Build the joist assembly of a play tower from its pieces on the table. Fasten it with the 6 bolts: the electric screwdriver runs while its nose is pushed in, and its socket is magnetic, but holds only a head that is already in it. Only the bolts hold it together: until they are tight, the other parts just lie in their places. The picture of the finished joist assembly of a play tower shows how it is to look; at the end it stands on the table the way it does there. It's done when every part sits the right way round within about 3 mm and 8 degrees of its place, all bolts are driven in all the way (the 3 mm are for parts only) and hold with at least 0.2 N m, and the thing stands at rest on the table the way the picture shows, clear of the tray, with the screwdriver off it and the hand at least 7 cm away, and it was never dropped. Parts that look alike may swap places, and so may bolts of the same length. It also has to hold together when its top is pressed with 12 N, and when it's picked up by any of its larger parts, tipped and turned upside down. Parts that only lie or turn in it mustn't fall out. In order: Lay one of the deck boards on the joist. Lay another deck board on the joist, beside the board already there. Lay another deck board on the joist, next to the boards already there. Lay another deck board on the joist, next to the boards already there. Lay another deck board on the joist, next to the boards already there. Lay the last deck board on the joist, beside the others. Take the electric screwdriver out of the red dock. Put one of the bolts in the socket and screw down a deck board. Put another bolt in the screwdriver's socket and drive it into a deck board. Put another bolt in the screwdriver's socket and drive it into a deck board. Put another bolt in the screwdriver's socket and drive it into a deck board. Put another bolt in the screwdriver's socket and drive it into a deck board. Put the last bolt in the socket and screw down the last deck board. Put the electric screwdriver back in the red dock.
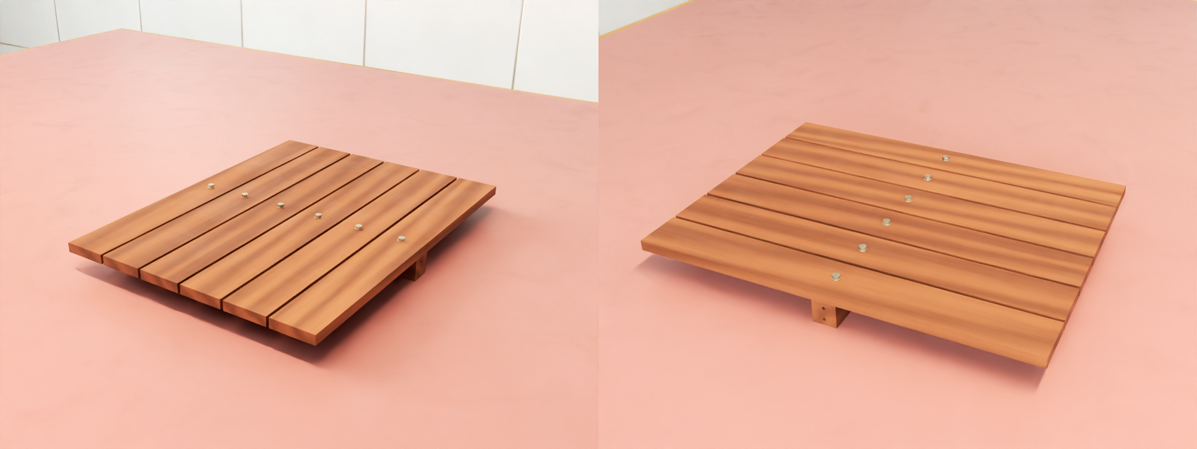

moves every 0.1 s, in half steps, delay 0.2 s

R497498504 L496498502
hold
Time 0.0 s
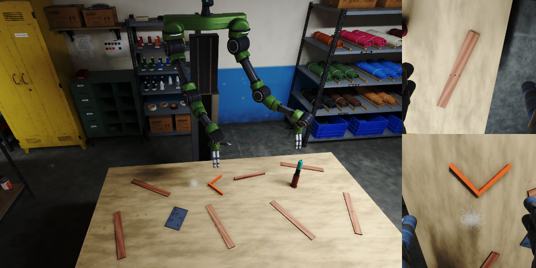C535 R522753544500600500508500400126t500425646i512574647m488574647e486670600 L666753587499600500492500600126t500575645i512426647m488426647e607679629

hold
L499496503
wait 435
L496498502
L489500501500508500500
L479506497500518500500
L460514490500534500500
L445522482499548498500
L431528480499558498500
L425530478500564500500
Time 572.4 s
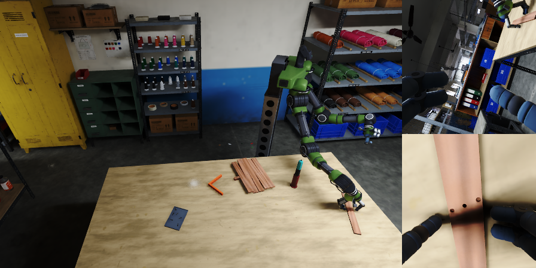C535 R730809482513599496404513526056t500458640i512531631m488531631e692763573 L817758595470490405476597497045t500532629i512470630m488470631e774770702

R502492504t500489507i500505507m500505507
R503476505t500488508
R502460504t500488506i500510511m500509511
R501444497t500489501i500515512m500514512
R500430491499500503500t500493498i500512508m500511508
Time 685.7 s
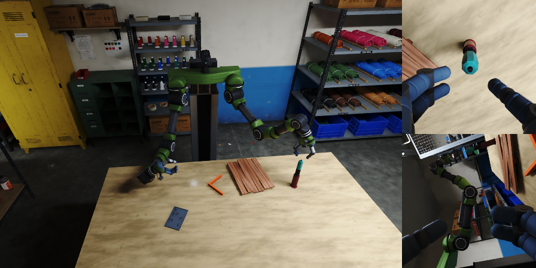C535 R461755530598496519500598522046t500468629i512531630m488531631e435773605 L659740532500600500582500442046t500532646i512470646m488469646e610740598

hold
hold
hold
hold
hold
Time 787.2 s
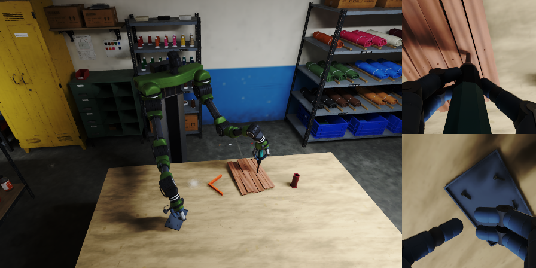C535 R465794460500600500434500575012t500485629i512514630m488514631e432752557 L602768559500600499599500487018t500518644i512483646m488483646e544752629

L507520505500500509500
L520520508497500517500
L535522512494500529500
L544522514491500537500
L550524516489500543500
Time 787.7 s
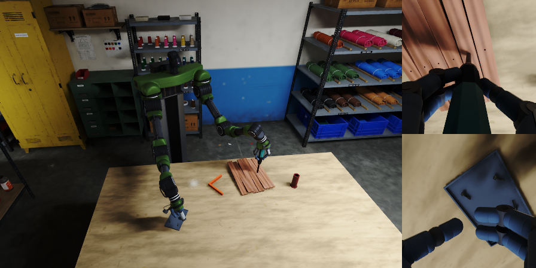C535 R465794460500600500434500575012t500485629i512514630m488514631e432752557 L604768560495600498599505486018t500518644i512483646m488483646e546750629

L548524517489500543500
L541518516490500536500
L530508512493500528500
L520490508
L512470506
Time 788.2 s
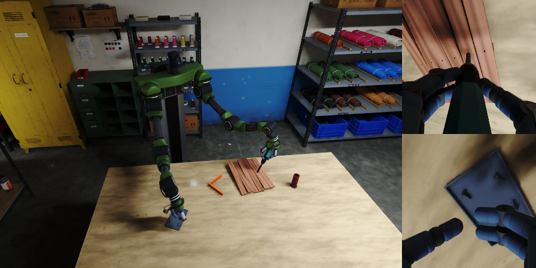C535 R466795460500600500434500575012t500485629i512514630m488514631e432752557 L613770562467594491594531485018t500518644i512483646m488483646e559740631

L502456499
L500446496m500519492
L499458498
Lt500476489i500522491
hold
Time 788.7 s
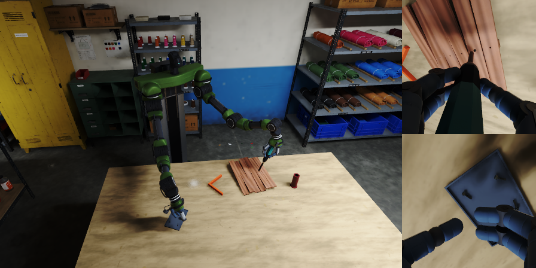C535 R466794460500600500434500575012t500485629i512514630m488514631e432752557 L615763562463592490592535485019t500518644i512482647m488482646e563734631

Lm500520491
hold
hold
hold
hold
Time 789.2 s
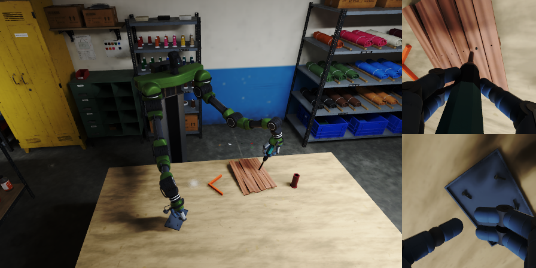C535 R466795460500600500434500575012t500485629i512514630m488514631e432752557 L615762562463592490592535485019t500518644i512482647m488483646e564732631

hold
Lt500477489
hold
hold
hold
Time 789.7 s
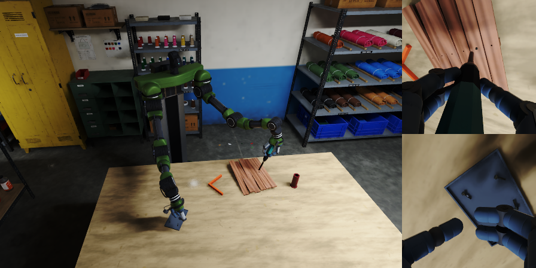C535 R466795460500600500434500575012t500485629i512514630m488514631e432752557 L615762562463592490592535485019t500518644i512482647m488483646e564732631

hold
hold
hold
hold
hold
hold
hold
hold
hold
hold
hold
Lt500477490
hold
hold
hold
hold
hold
hold
hold
hold
hold
hold
Lm500521491
hold
hold
hold
Li500522490
hold
hold
hold
hold
hold
hold
hold
hold
hold
hold
hold
hold
hold
hold
hold
hold
hold
Lt500478490
hold
hold
Lm500521490
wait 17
Lt500478491
hold
hold
hold
hold
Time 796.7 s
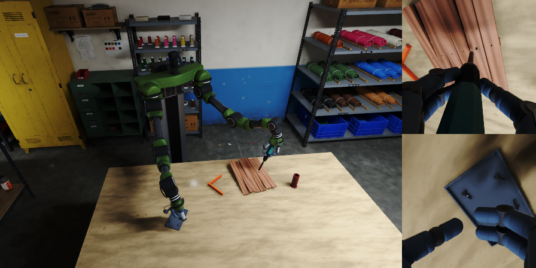C535 R466795460500600500434500575012t500485629i512514630m488514631e432752557 L615762562463592490592535485019t500518644i512482647m488483646e564732631

hold
hold
hold
hold
hold
hold
Li500522490
hold
hold
hold
hold
hold
hold
hold
hold
hold
hold
hold
hold
hold
hold
hold
hold
hold
hold
hold
hold
hold
hold
hold
hold
Lm500521490
hold
hold
hold
hold
hold
hold
hold
hold
hold
hold
hold
hold
hold
hold
hold
hold
hold
hold
hold
hold
hold
hold
hold
hold
hold
hold
hold
Lt500478491
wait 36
R497498504 L495492507496498500500
R495498503 L484482519487498502500
R490498503 L474474530477498502500
R486496502 L465474543469498504500
R483496501 L460480550461496503500
R483498501 L453486556458496505500
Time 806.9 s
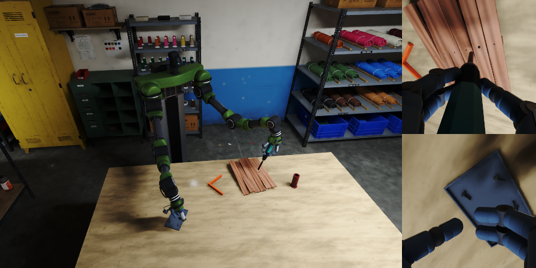C535 R465795460500600500434500575012t500485629i512514630m488514631e432752557 L613760563463591484592535483019t500518645i512482646m488483646e563738633

R483498501 L452492556453496505500
R479498503 L452498556456496505500
R477498502 L455506555456496505500i500522490
R477498502 L454512553458498505500m500521490
R480498501 L454520553456498505500
